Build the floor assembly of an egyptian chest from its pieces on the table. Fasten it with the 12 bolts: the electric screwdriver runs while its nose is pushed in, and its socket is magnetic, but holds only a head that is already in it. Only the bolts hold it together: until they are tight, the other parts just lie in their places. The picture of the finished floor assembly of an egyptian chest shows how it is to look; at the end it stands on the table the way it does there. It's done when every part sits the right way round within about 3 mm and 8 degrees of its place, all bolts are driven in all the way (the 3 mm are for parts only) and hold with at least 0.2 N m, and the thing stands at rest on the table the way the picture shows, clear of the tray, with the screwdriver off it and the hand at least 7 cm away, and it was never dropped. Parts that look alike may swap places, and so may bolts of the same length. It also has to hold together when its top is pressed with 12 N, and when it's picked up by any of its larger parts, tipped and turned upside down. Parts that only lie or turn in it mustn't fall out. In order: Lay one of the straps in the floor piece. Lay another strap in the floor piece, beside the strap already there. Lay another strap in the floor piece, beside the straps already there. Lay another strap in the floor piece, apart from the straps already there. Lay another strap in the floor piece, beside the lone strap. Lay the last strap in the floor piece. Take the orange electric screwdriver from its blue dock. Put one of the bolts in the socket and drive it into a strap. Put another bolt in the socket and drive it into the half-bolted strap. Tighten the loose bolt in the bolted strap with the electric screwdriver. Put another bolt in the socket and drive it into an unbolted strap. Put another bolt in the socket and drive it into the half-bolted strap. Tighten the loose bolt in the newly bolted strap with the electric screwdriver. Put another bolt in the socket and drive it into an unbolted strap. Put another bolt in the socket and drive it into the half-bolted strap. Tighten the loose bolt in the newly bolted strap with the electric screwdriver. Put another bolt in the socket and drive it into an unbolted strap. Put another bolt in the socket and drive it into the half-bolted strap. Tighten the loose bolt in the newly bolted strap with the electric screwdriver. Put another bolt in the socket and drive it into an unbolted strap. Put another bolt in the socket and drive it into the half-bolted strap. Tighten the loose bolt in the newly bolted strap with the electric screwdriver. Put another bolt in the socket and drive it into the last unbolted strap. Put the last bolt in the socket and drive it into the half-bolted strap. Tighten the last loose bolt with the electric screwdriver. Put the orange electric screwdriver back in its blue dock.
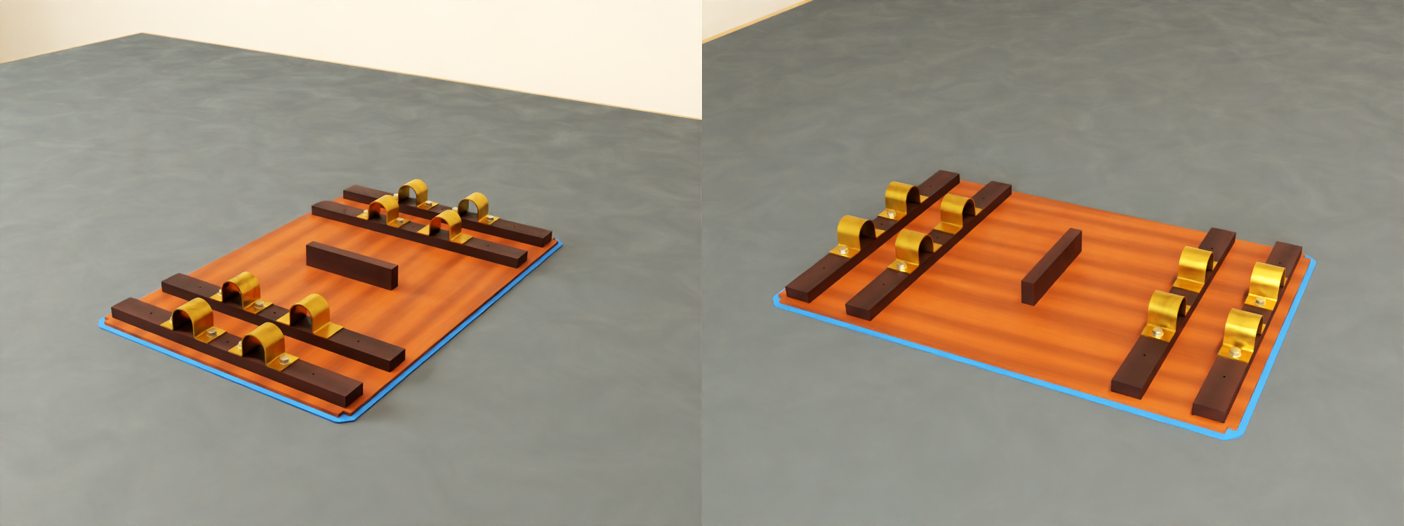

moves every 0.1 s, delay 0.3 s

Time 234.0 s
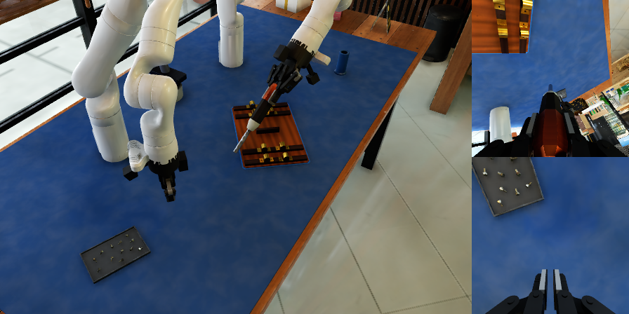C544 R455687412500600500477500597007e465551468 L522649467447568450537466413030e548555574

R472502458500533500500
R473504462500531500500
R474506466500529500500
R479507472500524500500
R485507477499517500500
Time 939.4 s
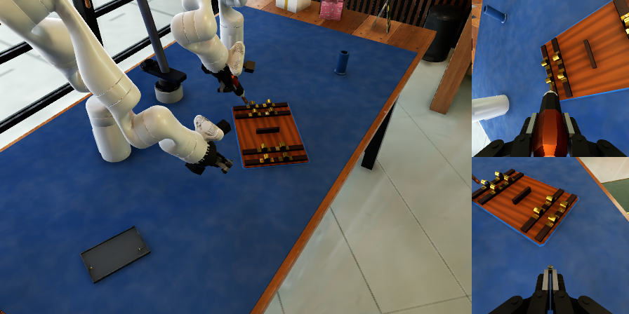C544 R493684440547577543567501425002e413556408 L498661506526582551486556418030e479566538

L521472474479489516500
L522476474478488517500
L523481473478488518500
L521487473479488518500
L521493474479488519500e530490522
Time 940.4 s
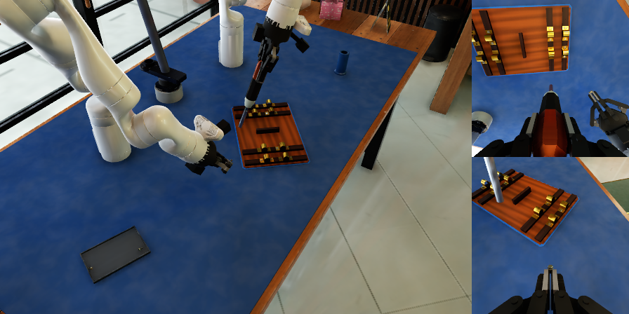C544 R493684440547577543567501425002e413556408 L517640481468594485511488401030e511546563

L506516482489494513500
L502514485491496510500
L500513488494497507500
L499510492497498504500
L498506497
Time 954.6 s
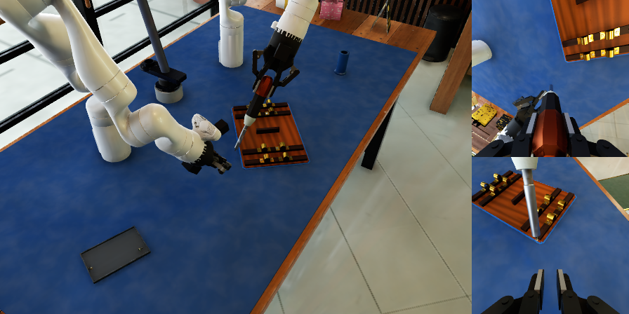C544 R491682438547577543563505422014e412554411 L517642469461585465592534478030e510548558

R482500485507524514500 L501498547498531483500
R483500484507524514500 L501499546499531484500
R484500485507524513500 L501502546500532485500e489489528
R483501483506524513500 L502504546501533486500
R482502484506525513500 L500506547502534487500
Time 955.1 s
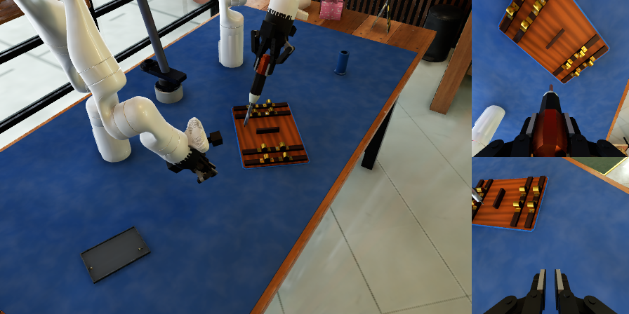C544 R482680430543583535528524407011e413547422 L518640493474594477573504432030e505539574

R483502484506525512500 L500508547503534487500
R483504484505525511500 L499511546504533488500
R483504484505526511500 L500512543505532489500
R482504484505526511500 L500514537505528491500
R482504484504526510500 L500516531504522494500
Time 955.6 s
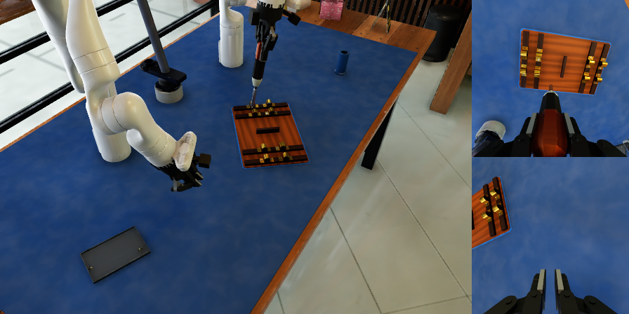C544 R473681421538589526478536410011e416543430 L518644517489599491520494402030e500534590

R483504484504526509500 L500517522503515496500
R484503485504527509500 L501514513502509498500
R483504484503528509500 L500511506502504499500
R483504484503528508500 L501507502
R482506483503528507500 L500504500
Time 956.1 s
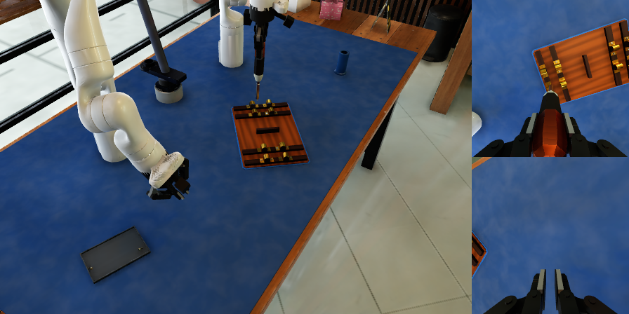C544 R464683412532593517433535435011e419541434 L518652533500600500479500402030e498532599

R483506483502529507500
R482507484502530507500 L500500500500500500500
R482507482501531506500
R481508482501532505500
R481509482501533505500
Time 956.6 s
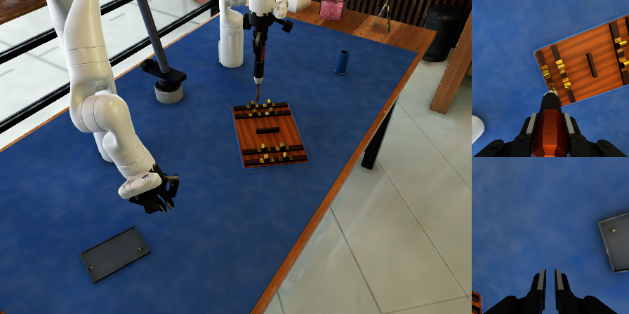C544 R455686404526596507406527481011e423541437 L519655534500600501477501403030e499533597

R479510482500533504500
R480511481500533503500
R481512483500530503500
R484513485499526502500
R487513489499520502500
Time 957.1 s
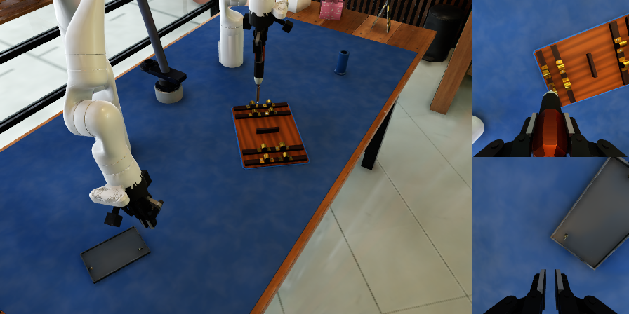C544 R445690394519598495410519539011e429542436 L519655534501600501477501403030e499533597

R491512492499513501500
R496510496499507501500
R498507499
R500504500500501500500
hold
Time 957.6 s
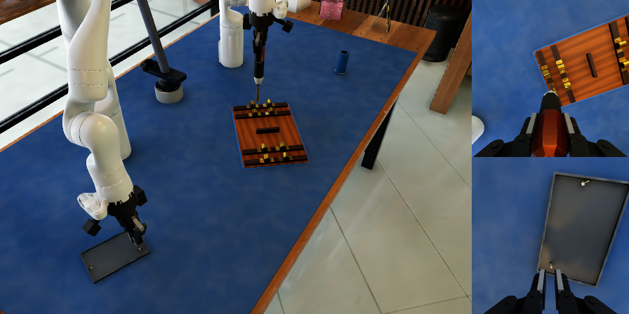C544 R438697387513599488430517569011e433546430 L519655534501600501477501403030e499533597

hold
hold
hold
hold
hold
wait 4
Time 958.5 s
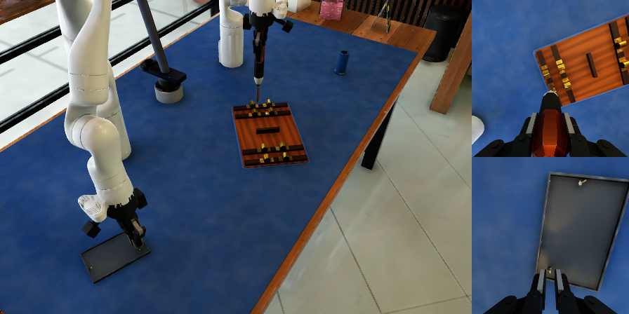C544 R438698387512599488431517571011e433547428 L519655534501600501477501403030e499533597

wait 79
R501501500 L499500500
R501503499 L499501500
R501507499500501500500 L499503500
R501509499 L499505500
R502509499500501500500 L499505501
R501507498 L500505500
R500504499e499503495 L500504500
R499503500 L500503500
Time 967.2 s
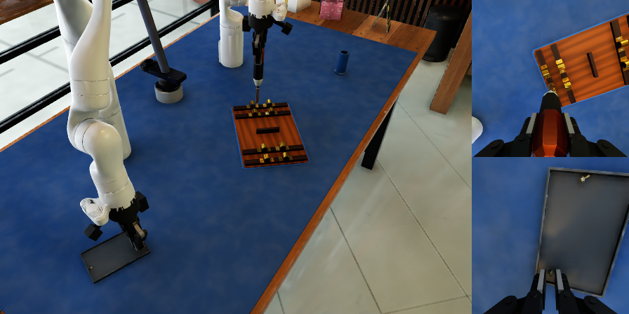C544 R439702387512599488432517571011e433549425 L518657534501600501477501403030e499533596

L500501500
hold
R500500501500500500496 L500501500
hold
hold
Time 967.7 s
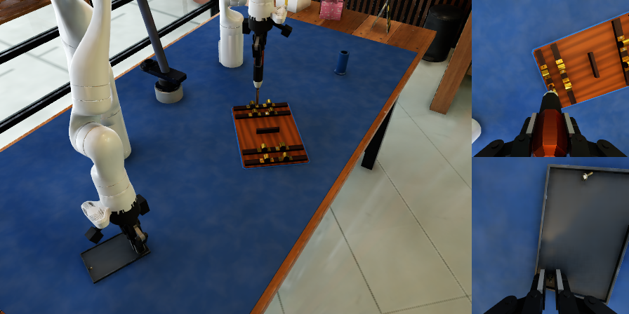C544 R439703387512599488432517572011e433550423 L518659534501600501477501403030e499533595

hold
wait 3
R500498499
R500497499
R499495499
R497494499
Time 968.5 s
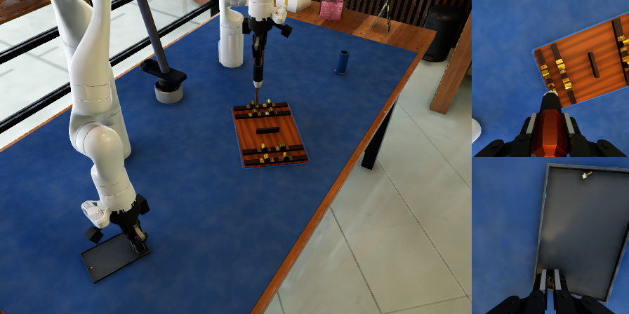C544 R439703387512599488432517572006e433550423 L518659534501600501477501403030e499533594

R496494498
R495497498
R494501498
R494504498
R496505498
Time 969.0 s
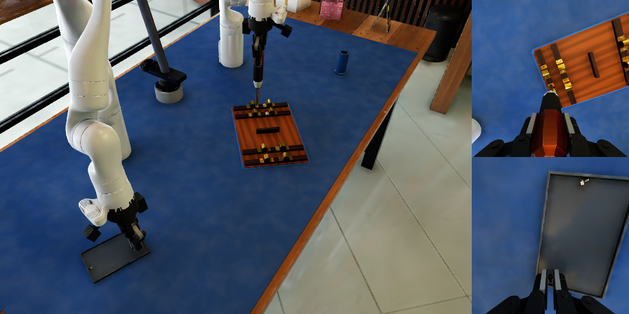C544 R438701386512598488432517572006e433549425 L518659534501600501477501403030e499533594

R498505498
R499504499
R500503500
L500501500
R500500500500500500504
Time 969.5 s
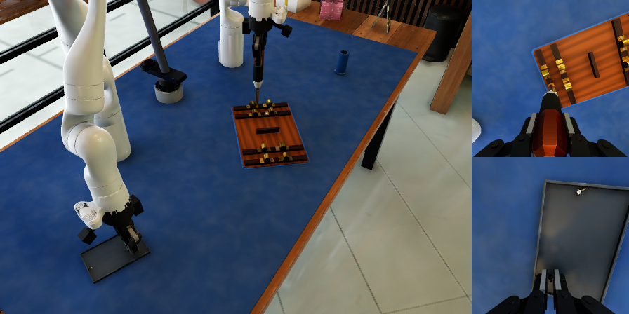C544 R435702385512599488432517572006e431550423 L518659534501600501477501403030e499533594

hold
hold
hold
hold
hold
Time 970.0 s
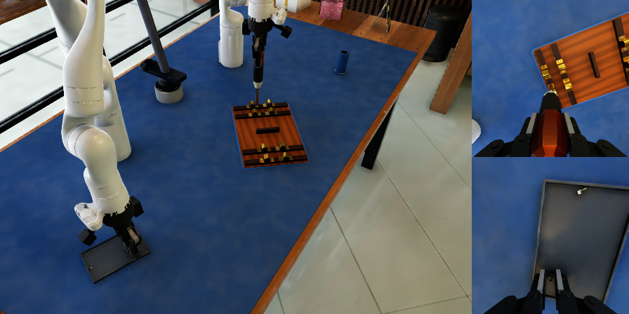C544 R435703385512599488432517572010e431550422 L518659534501600501477501403030e499533594

hold
R501499500
R501497500
R501495501
R501494501501500501503
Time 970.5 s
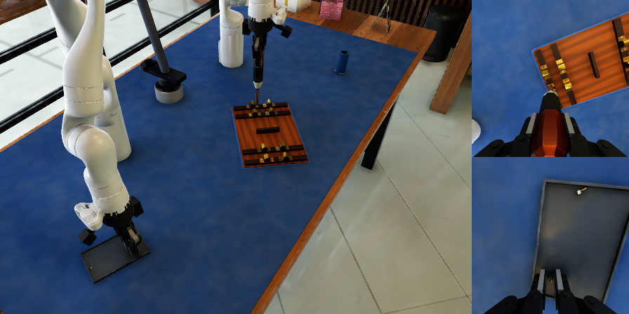C544 R435703385512599488432517572011e431550422 L518659534501600501477501403030e499533594

R503494502503500503503
R503494501504500504503
R504497503505500505494
R504500503506500505500
R505501503506500505500
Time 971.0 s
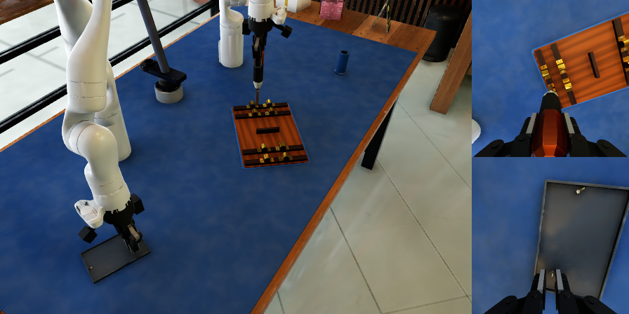C544 R436700385510599489432515572014e435549425 L518659534501600501477501403030e499533594

R502501501504500505504
R502501501503500503500
R501501501502500502500
R501500500501500501500
R500500500
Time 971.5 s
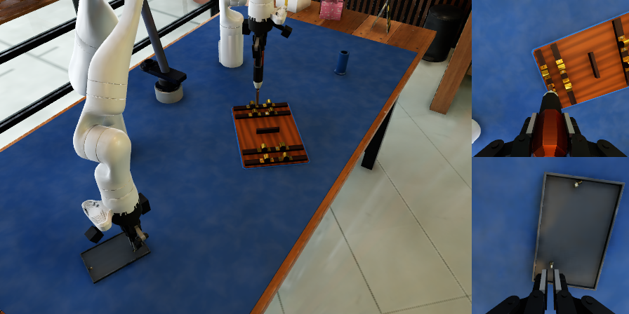C544 R438699387502600498431503573007e448553429 L518659534501600501477501403030e499533594

hold
hold
hold
hold
hold
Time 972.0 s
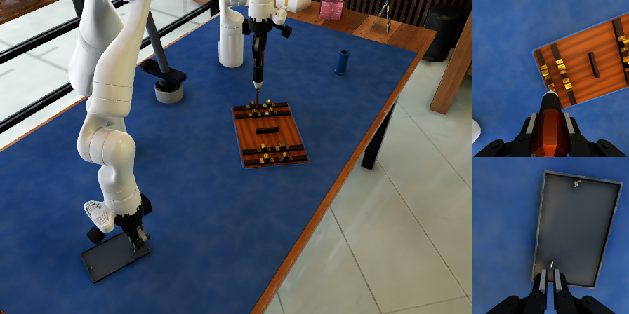C544 R438700387500600500431500573007e450554429 L518659534501600501477501403030e499533594

hold
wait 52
R500501500
R501502500500501500500 L501499500
R501505501500502500500 L501500500
R501506501500503500500
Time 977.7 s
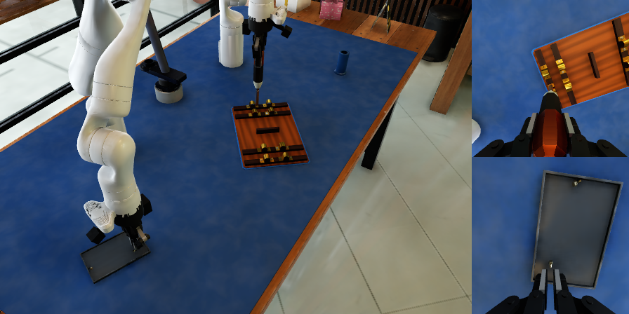C544 R438700387500600500431500573007e450554429 L518659534501600501477501403030e499533594

R499507501 L500501501
R500506500 L500501501
R500505500
R500504500
hold
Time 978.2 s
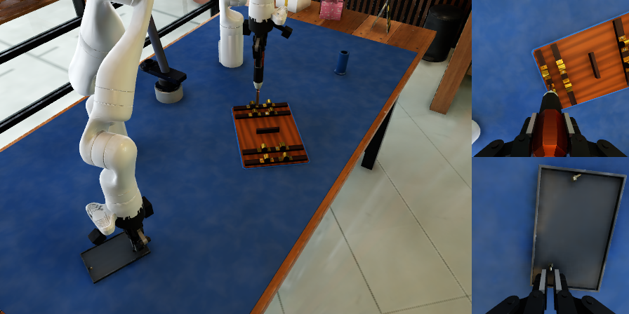C544 R438703387500600500434500575007e451556427 L518660534501600501477501403030e499533594

R500501500
R500501500500500500495
hold
hold
hold
hold
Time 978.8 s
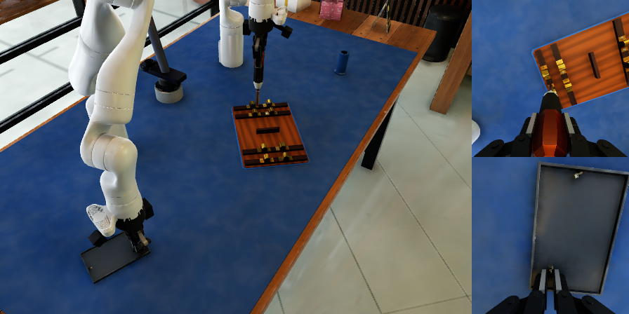C544 R438704387500600500434500575007e451556426 L518660534500600501477501403030e499533594

hold
R500500500
R500496500
R500492500
R500489500
R500490500
hold
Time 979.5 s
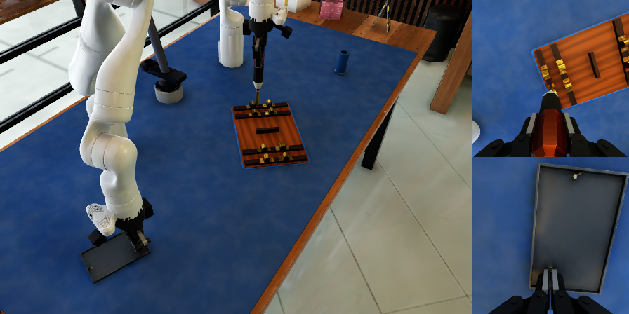C544 R438703387500600500434500575002e451556426 L518660534500600501477501403030e499533594

hold
R500500500
hold
hold
hold
